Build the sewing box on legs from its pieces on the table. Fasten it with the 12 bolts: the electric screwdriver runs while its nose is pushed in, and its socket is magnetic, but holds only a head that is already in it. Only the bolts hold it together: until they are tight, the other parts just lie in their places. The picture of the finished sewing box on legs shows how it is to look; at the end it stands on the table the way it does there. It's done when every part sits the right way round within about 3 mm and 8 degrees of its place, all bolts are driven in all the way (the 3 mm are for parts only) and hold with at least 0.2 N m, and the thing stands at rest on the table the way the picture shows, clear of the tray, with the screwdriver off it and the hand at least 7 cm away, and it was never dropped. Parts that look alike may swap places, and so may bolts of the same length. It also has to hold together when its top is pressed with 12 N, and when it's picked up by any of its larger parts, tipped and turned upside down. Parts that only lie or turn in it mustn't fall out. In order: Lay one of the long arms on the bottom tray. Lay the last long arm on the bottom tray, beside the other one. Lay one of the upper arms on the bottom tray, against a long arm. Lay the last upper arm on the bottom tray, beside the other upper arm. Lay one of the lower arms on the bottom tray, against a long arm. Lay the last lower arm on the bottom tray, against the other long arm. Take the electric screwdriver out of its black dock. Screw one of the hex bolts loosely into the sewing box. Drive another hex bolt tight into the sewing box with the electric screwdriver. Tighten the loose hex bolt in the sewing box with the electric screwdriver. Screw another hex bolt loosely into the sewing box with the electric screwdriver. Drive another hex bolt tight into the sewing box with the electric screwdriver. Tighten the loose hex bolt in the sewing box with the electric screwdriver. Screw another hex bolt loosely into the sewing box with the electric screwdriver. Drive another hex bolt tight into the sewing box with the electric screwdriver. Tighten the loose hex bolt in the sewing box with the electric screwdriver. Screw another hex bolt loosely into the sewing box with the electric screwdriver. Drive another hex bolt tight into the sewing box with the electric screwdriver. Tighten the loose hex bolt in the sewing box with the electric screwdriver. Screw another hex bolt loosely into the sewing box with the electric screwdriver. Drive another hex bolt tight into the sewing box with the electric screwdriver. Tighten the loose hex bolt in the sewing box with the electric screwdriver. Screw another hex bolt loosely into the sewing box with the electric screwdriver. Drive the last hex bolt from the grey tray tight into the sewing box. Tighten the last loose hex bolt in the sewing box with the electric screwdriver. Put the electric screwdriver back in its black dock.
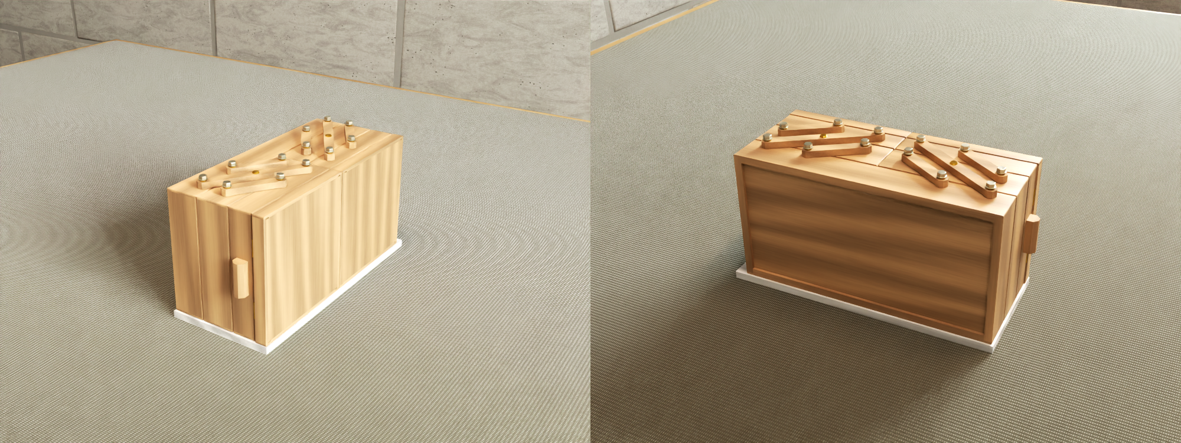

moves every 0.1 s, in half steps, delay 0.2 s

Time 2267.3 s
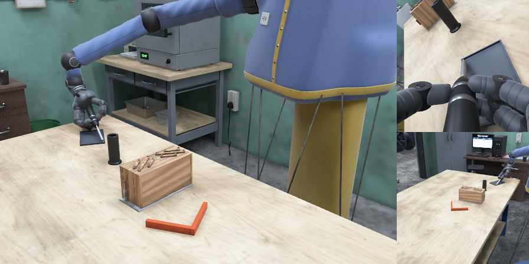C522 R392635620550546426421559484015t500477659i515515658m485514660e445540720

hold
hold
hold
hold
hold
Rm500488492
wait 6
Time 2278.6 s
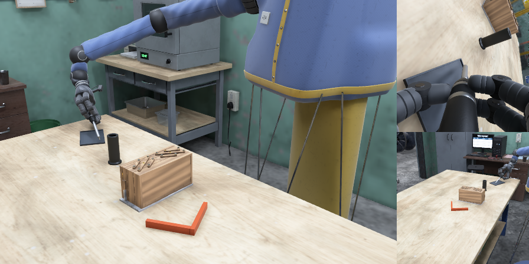C522 R390630621539547421476423441015t500476659i515515659m485513659e454541731

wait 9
Rm500490495
hold
hold
hold
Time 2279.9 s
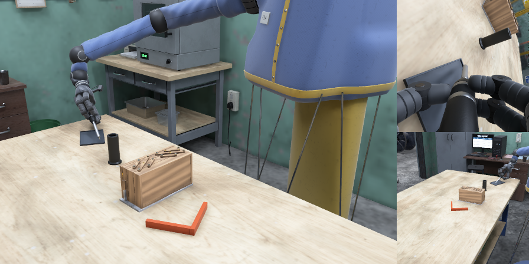C522 R390630621539547421476423441015t500476659i515515659m485513659e454541731

hold
hold
hold
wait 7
Ri500493496
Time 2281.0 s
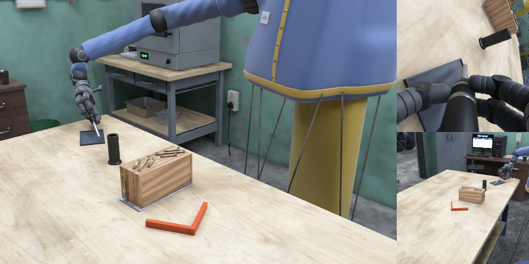C522 R390630621539547421476423441015t500476659i515515659m485513659e454541731

hold
hold
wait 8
Rm500490495
hold
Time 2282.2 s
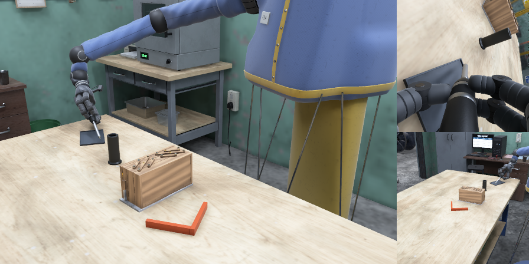C522 R390630621539547421476423441015t500476659i515515658m485513659e454541731

hold
hold
hold
hold
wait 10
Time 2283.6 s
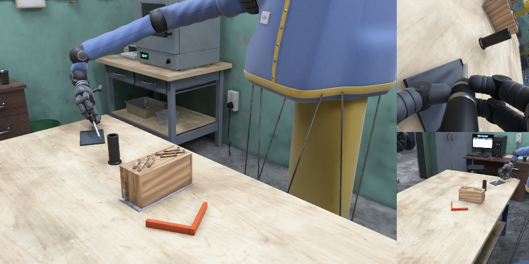C522 R390630621539547421476423441015t500476659i515515658m485513659e454541731

Rm500490496
hold
hold
hold
hold
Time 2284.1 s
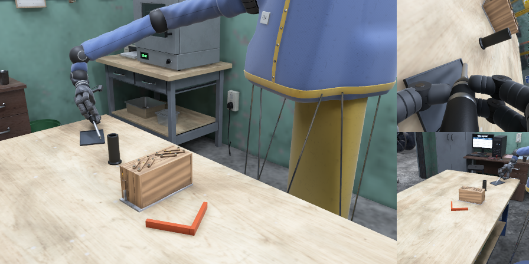C522 R390630621539547421476423441015t500476659i515515658m485513660e454541731

hold
hold
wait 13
Rt500513492
hold
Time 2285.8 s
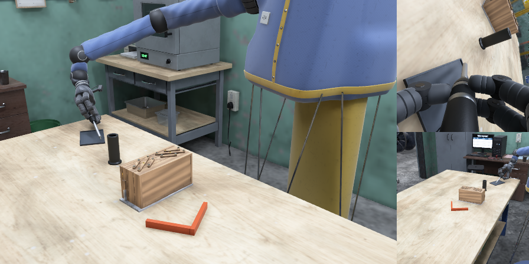C522 R390630621539547421476423441015t500476659i515515658m485513660e454541731

hold
Rt500513493
hold
hold
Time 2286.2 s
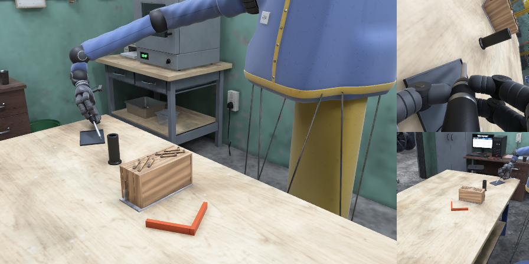C522 R390630621539547421476423441015t500476659i515515658m485513660e454541731

hold
hold
hold
hold
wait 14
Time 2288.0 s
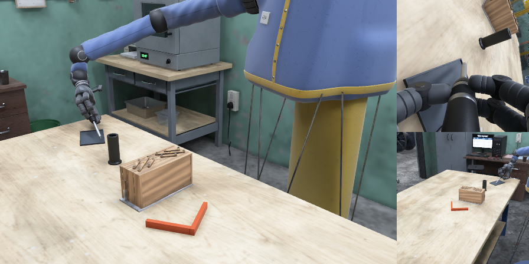C522 R390630621539547421476423441015t500476659i515515658m485513660e454541731

hold
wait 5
Rm500490495
hold
hold
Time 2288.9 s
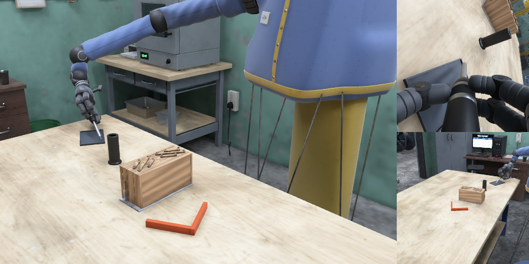C522 R390630621539547421476423441015t500476659i515515658m485513660e454541731

hold
hold
hold
hold
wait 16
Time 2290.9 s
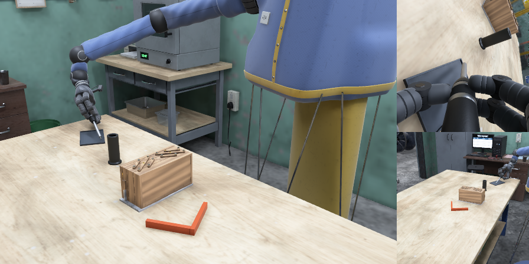C522 R390630621539547421476423441015t500476659i515515658m485513660e454541731

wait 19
Ri500492496
hold
hold
hold
hold
hold
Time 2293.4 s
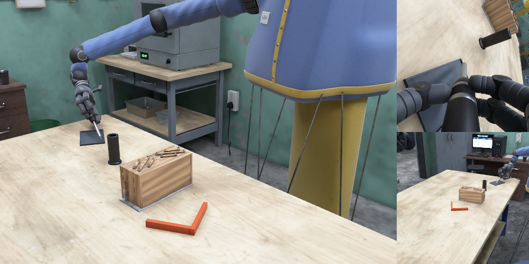C522 R390630621539547421476423441015t500476659i515515658m485513660e454541731

hold
hold
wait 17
R504486498502500502500
R504462496506500502500
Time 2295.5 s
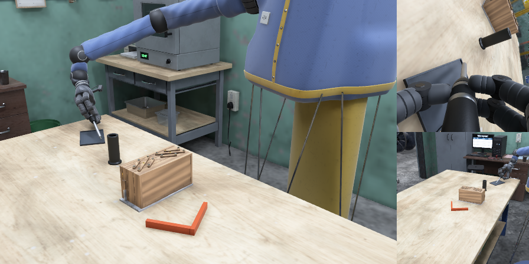C522 R390630621539547421476423441015t500476659i515515658m485513660e454541731

R504436494512502504500
R504410492516502506500
R508396490518500506500
R512390486518500508500
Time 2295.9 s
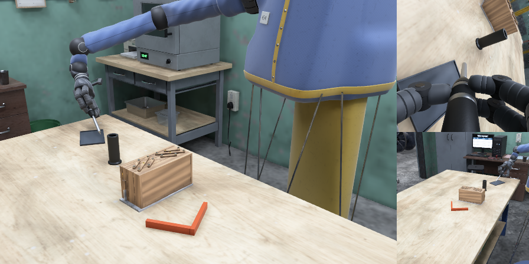C522 R391616619536556425478427435015t500476659i515515658m485513660e455536735

R516394478520500508500
R527402464522500508500e490460498
R537410451522500508500
R549426439522500508500
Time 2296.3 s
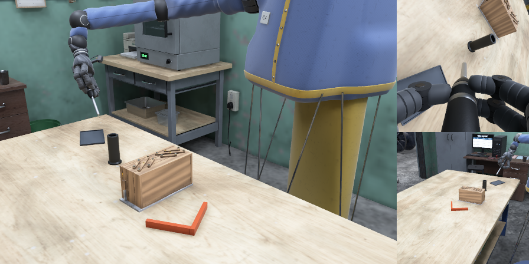C522 R394597615532567433481436426015t500476659i515515658m485513660e456526737

R559444429520500506500
R565460423520500506500
R567470421520502508500e465492459
R567478419518502508500
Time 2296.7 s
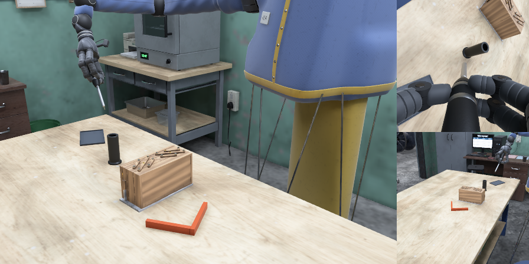C522 R407585599527580446484449416015t500476659i515515658m485514660e451523732

R569484417518500506500
R569486417518500506500m500490494e451496431
R567486417518500506500
R567484417518502508500
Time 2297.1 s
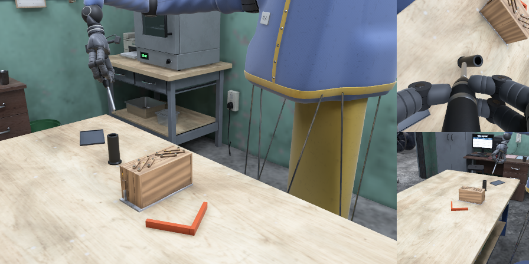C522 R421583581521588457486460410015t500476659i515515658m485514660e441521720

R569484417518502508500
R569488417518500506500e450486395
R569488417518500506500e452466389
R569488417518502508500e456444383
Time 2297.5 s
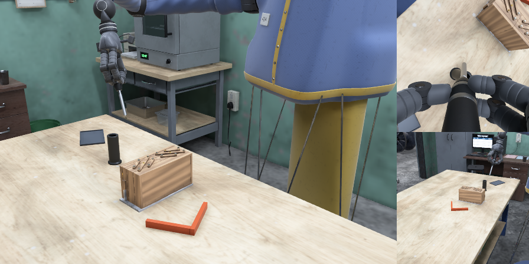C522 R434581566517593468486470406015t500476659i515515658m485514660e429519698

R567488417518502508500e462434377
R567486417516502508500e470414374
R567488419516500506500e480394372
R565490421516500506500e492380368
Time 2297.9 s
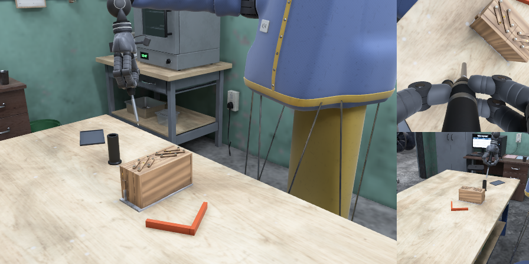C522 R448580548511597480486481403015t500476659i515515658m485514660e421504669

R565494423516502508500e506378364
R563494425516502508500e516398360
R561492425516502508500e520434360
R559496427514502506500e530436364
